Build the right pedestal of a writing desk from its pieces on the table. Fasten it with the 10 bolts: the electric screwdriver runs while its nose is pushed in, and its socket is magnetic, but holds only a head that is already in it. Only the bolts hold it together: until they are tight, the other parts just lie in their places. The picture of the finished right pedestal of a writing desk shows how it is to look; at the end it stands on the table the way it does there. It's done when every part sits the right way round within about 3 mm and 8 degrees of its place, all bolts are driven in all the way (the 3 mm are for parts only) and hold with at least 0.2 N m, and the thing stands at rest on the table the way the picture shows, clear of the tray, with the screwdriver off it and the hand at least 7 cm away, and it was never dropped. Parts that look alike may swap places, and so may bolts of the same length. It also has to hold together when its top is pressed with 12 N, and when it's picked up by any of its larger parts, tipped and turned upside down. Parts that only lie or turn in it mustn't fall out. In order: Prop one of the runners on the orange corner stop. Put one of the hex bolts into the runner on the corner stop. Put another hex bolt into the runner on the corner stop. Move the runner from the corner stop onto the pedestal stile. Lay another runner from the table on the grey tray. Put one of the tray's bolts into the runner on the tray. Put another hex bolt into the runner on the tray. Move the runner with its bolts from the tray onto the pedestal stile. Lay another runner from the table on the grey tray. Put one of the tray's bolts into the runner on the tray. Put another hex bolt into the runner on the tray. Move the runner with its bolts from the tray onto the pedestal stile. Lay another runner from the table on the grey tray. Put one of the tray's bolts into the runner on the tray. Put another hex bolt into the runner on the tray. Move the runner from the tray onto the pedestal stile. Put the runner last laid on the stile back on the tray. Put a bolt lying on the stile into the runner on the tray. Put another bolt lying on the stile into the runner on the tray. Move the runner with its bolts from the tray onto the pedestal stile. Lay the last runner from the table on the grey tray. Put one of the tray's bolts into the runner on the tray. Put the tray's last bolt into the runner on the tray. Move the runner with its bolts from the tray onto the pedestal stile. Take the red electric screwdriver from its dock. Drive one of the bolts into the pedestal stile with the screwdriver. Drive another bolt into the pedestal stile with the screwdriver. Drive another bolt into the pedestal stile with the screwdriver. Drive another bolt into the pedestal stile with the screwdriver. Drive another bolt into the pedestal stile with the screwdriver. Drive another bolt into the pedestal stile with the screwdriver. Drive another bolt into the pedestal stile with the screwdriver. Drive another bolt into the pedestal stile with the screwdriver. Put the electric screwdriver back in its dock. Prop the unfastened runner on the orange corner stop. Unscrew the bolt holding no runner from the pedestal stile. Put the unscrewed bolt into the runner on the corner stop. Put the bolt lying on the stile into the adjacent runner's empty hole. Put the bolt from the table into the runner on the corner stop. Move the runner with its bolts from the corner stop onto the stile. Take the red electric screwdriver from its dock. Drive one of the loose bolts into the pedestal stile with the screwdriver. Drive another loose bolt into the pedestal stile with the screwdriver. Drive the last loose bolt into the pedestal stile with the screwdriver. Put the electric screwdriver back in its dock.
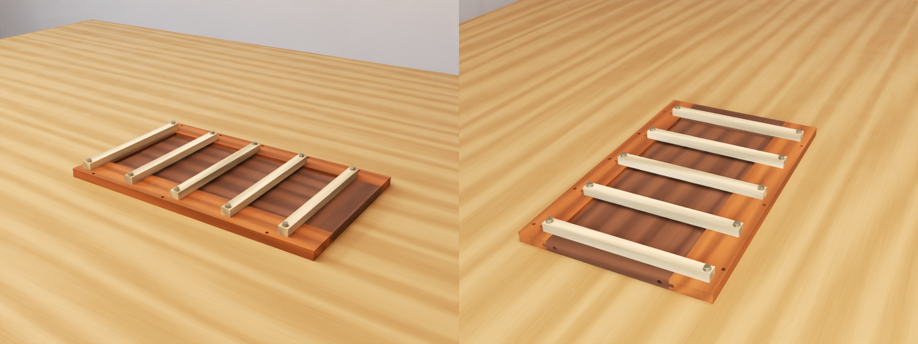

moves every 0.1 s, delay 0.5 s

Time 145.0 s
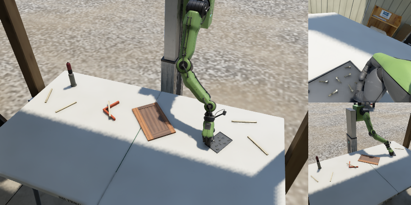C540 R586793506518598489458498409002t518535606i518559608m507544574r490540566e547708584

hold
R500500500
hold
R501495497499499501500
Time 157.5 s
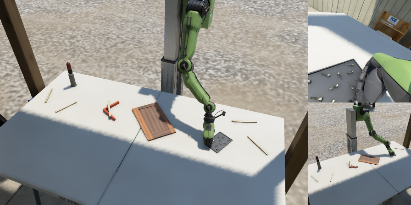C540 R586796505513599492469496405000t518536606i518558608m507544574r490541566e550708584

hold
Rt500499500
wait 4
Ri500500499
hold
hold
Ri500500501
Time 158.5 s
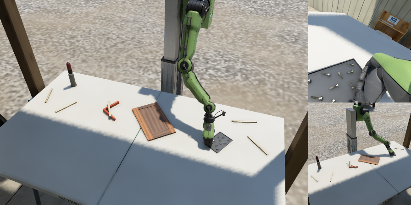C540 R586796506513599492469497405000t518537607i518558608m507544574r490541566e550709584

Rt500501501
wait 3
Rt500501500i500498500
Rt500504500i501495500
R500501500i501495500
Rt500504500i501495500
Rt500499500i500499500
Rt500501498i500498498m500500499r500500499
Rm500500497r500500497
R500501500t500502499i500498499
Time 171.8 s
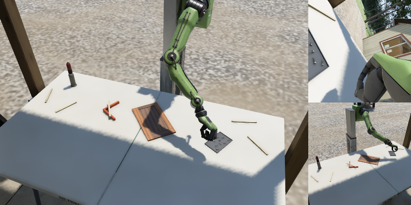C540 R574768486482584449579482441000t517540606i519552608m507544569r490542561e528690574

R496499500 B490500486
R497499500500501500500 B489500486
R497500500 B488500485
R497500500 B488500484
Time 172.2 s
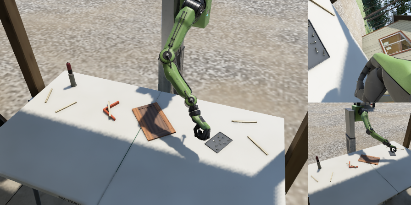C540 R562768488480584450576482438000t517540606i519552608m507544569r490542561e520690577

R497500500 B487500483
B487500482
R498500501 B486500481
R497500501500501500500 B485500481
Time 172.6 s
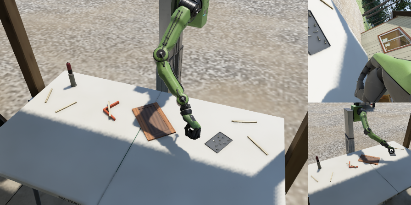C540 R549768490477585452573482434000t517540606i519552608m507544569r490542561e511689581

B485500481
R499499500 B485500480
R499500500 B484500479
R498500500 B484500479
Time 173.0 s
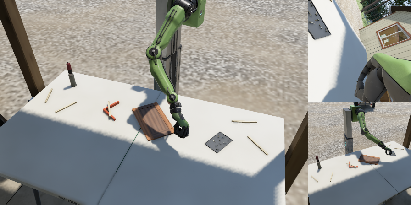C540 R532768494475585453570482430000t517540606i519552608m507544569r490542561e500689587

B484500478
R499499501 B483500478
R499500501 B483500478
R499500501500500500500 B483501478
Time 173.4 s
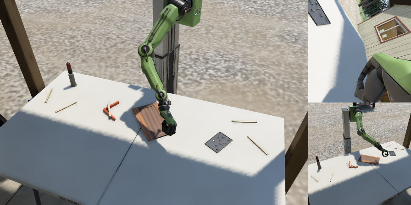C540 R515768499472585455565482426000t517540606i519552608m507544569r490542561e488689594

B483501477
R500499500 B483501478
R501499500 B482500479
B482500479
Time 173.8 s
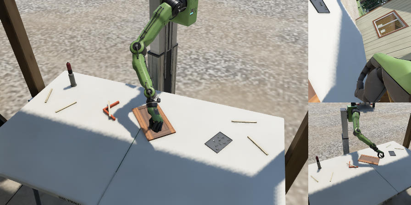C540 R496768506469585457560482422000t517540606i519552608m507544569r490542561e476688603

B483501477
R498500500 B483501476
R499500500 B483501479
R502499500 B483500480
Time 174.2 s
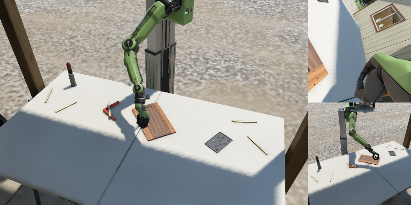C540 R477768515466585459554482418000t517540606i519552608m507544569r490542561e464688612

R503499500 B483500479
B483501478
R500500500 B484501479
R500500500 B484500481
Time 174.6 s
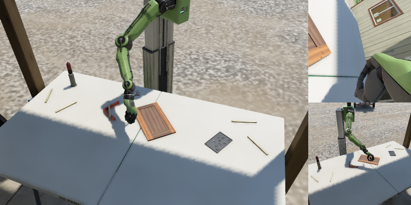C540 R459768525463585462548482414000t517540606i519552608m507544569r490542561e453688623

R503500499 B485500482
B485500480
R501500500 B486501480
B486500482
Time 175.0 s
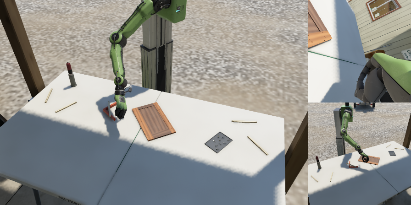C540 R443768536461585464543482411000t517540606i519552608m507544569r490542561e443688634

R501500500 B486500484
R504500499 B487500484
B488500483
R501499499500499500500 B489500485
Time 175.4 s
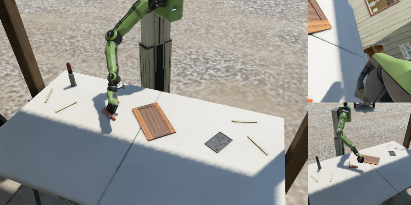C540 R430768546459585467537482409000t517540606i519552608m507544569r490542561e435688644

R501499499 B489500486
R502500499 B489500487
R503500499 B490500487
R503500499 B491500488
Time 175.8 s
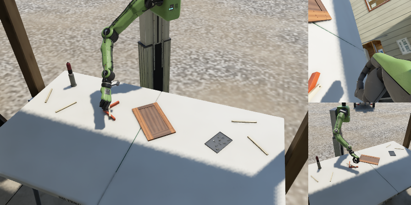C540 R419768555457585469533482407000t517540606i519552608m507544569r490542561e429689653

R503500498500499501500 B492500490
R504500498 B493500491
R504499498 B494500492
R503499498 B495500493
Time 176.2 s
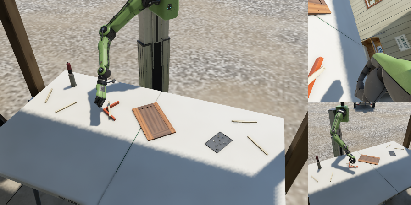C540 R411768563456585470530482406000t517540606i519552608m507544569r490542561e424689661

R503500498 B495500494
R503500499500499500500 B496500495
R502500499 B497500496
R503500498 B498500497
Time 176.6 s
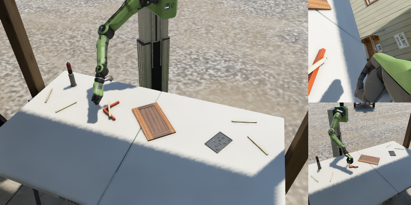C540 R406768568455584471528482406000t517540606i519552608m507544569r490542561e421690666

R504500498
R503499498500499500500
R503500498
hold
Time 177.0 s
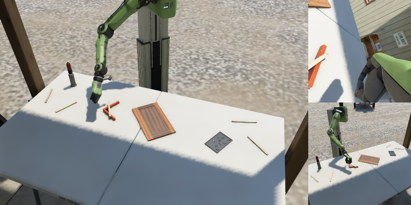C540 R404768571454584471527482406000t517540606i519552608m507544569r490542561e420690668

R501500500
hold
hold
hold
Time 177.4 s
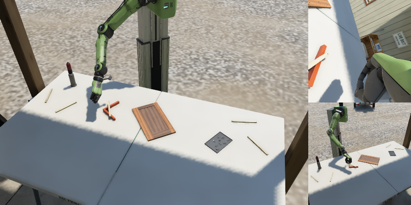C540 R404767570454584470528482406000t517540606i519552608m507544569r490542561e420691669

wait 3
R500500500500500500500
R500501500
R501507500e500507500
R501515500e499516500
R500522500e499522500
R499523500e499523500
R500520500e499520500
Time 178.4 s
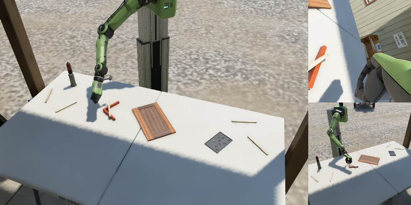C540 R404768570454584470528482406000t517540606i519552608m507544569r490542561e420691669

R501513500
hold
hold
hold
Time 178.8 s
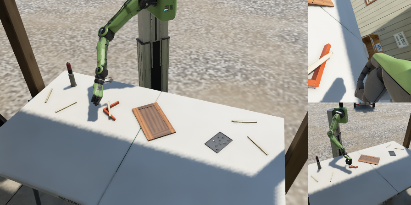C540 R405774570454584470528482406000t517540606i519552608m507544569r490542561e420697669

hold
hold
hold
hold
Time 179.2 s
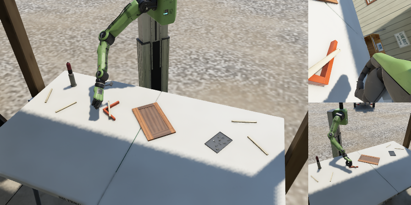C540 R405780570455584470528482406000t517540606i519552608m507544569r490542561e421703669

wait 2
R500500501500499501500
R501500503501496503500
R503499505501493504500
R505499506502490505500
R506500508502488507500
R507500508502486507500
R507500509502484507500
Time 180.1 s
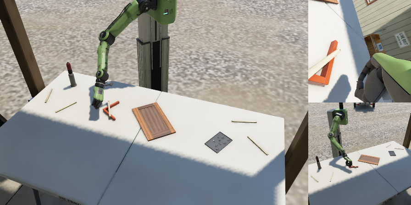C540 R405780571454584470529482406000t517540606i519552608m507544569r490542561e421703669

R506500510502484507500
R507500510502484507500
R507500510501484507500
R506500510501484507500
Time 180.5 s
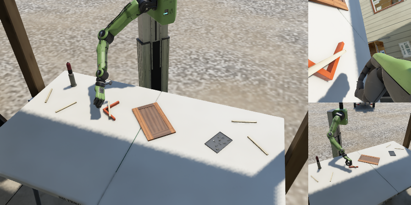C540 R407780573452580464545488412000t517540606i519552608m507544569r490542561e418701672

R506500511501484507500
R507500511501484506500
R507500512501484506500
R507500512500484506500
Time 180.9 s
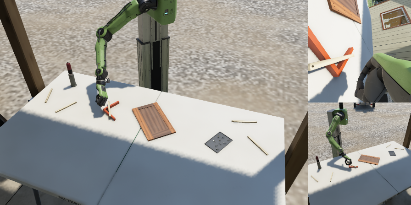C540 R410780577453575454566496425000t517540606i519552608m507544569r490542561e415697674

R507501512499484506500
R508501513498484506500
R508501514498483506500
R508501515497483506500
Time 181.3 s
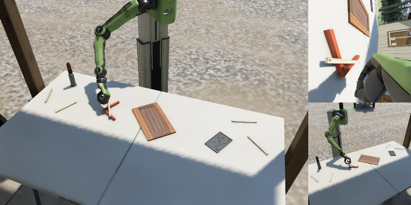C540 R413780581458571444582504443000t517540606i519552608m507544569r490542561e412694676

R509502515497484506500
R509505516496486505500
R509510518495488504500
R507512516495493503500
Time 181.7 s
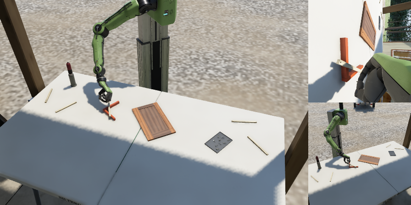C540 R417780586467567433593511465000t517540606i519552608m507544569r490542561e410692678

R504511508497499501500
R502508502499503499500
R501504500500503499500
hold
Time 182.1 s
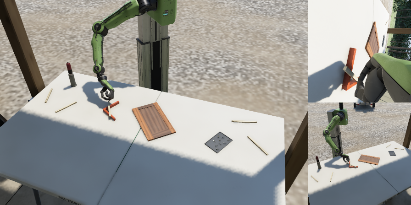C540 R421782593478560423597518487000t517540606i519552608m507544569r490542561e410693681

hold
hold
hold
hold
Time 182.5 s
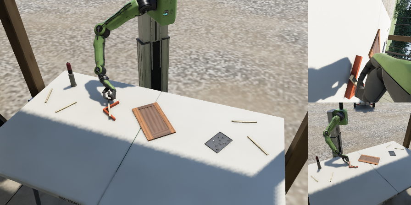C540 R423786596479557421597518488000t517540606i519552608m507544569r490542561e412697684

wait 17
R501501502
R501502503
R501502504
R500502503500501500500
R500502502
R501502500500501500500
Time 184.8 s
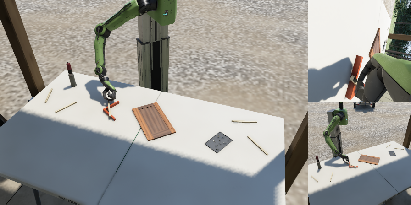C540 R423786596479557421597518487000t517540606i519552608m507544569r490542561e412697684

R501501500500501500500
R501500500500501500500
R500500499
hold
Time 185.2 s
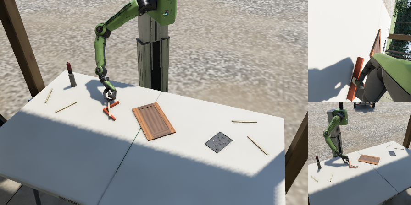C540 R423787597478557421597518487000t517540606i519552608m507544569r490542561e412698685

R500500499500501500500t501502500
hold
hold
Rt500502499
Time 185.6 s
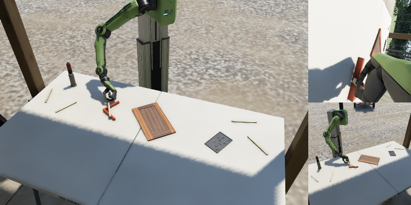C540 R423788597477557421597518485000t517540606i519552608m507544569r490542561e413698685

R500500500
hold
hold
hold
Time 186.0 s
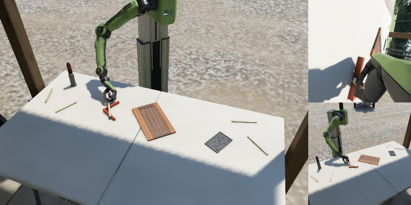C540 R423788596477558422597518485000t518540607i519552608m507544569r490542561e413699685

hold
hold
hold
hold
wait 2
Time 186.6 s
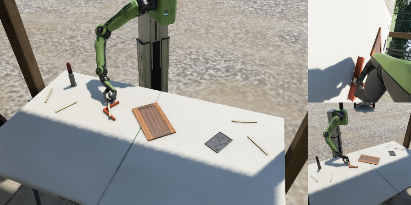C540 R423788596477557422597518485000t518540607i519552608m507544569r490542561e413699685

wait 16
R501499500
R501498501500499500500
hold
hold
hold
R500501500
R500501500500501500500
hold
R501500499
R501500499499501500500
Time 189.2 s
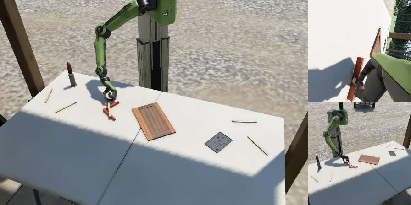C540 R423787597478558421597518486000t518540607i519552608m507544569r490542561e413698685

R501501499
hold
hold
R500500500501500500500
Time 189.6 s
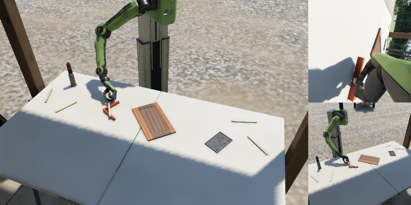C540 R423788596477558422597518485000t518540607i519552608m507544569r490542561e413699685

Rt499502498
hold
hold
hold
hold
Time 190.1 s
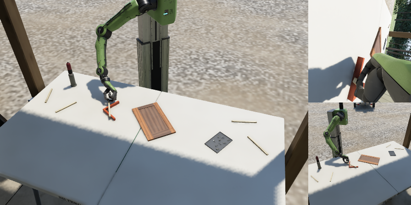C540 R423788596476557421597518484000t518540607i519552608m507544569r490542561e414699685

hold
hold
hold
hold
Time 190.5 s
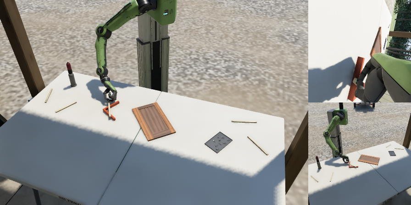C540 R423788596476557422597518483000t517540606i519552608m507544569r490542561e414699685

hold
hold
Rt501502499
hold
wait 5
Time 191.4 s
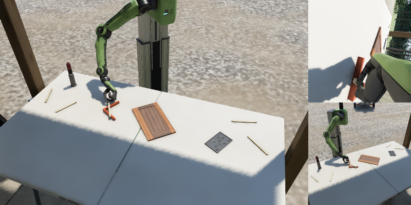C540 R423788596476557422597518483000t517540606i519552608m507544569r490542561e414699685

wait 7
R500500499499499499500
R501501499497497499500
R500501500496496499500
R499500501495495498500
R499500501494495497500
R499501501493496497500
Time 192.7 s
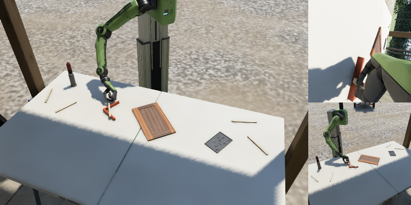C540 R424788596477557421597517484000t517540606i519552608m507544569r490542561e414699685

R499501501493496497500
R500501501494497497500
R500501501494498497500
R499501501494498497500
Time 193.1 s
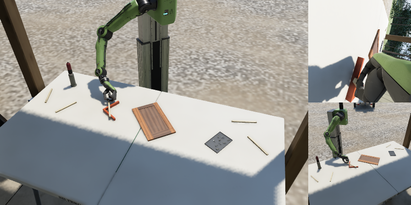C540 R424788596484551416598514489000t517540606i519552608m507544569r490542561e416702686

R499501501494498497500
R499501501494499497500
R499500500495500498500
hold
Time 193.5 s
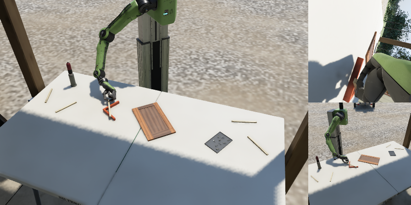C540 R424788597489543410599508492000t517540606i519552608m507544569r490542561e419707685

hold
hold
hold
hold
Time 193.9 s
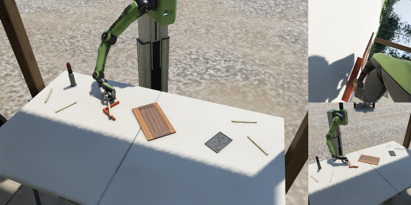C540 R423787597493535407600503493000t518540606i519552608m507544569r490542561e423711684

hold
hold
hold
hold
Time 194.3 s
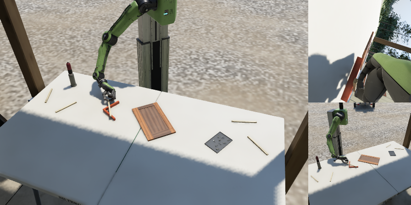C540 R423787597492535407600503493000t518540606i519552608m507544569r490542561e423711684

hold
hold
hold
hold
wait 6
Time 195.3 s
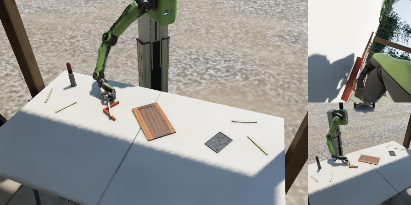C540 R423787597492535407600503493000t518540606i519552608m507544569r490542561e423711684

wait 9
R501500500
R501501500
hold
R500500500
Rt500501500i500499500
Rt500499500i500501500
Rt500497500i500503500
hold
Rt500499500
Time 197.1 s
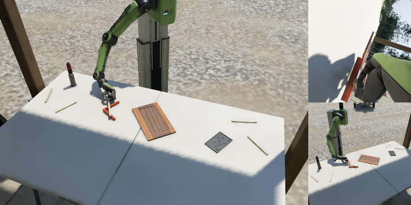C540 R423788597492535407600503493000t518540606i519552608m507544569r490542561e423711684

Ri499502500
hold
Ri500501500
hold
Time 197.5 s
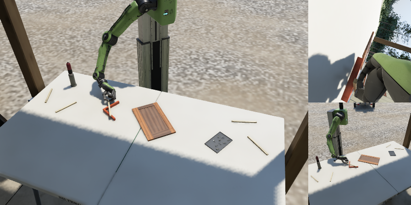C540 R423788597492535407600503493000t517538606i519554608m507544569r490542561e423711684

R500500501
R500500501500499500500
R500499501t500498500i500502500
R500499501i499502500m500500502r500499502
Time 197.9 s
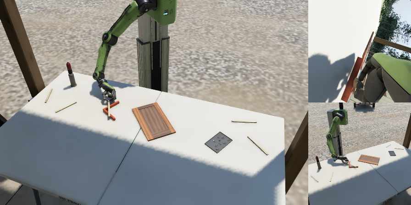C540 R423788597492535407600503493000t518537606i519556608m507544569r490542561e423711684

Rt500496500i499504500m500500504r500499503
R500499501m500500504r500499504
R500498501500499500500
R500495500500498499500m499500502r500500502
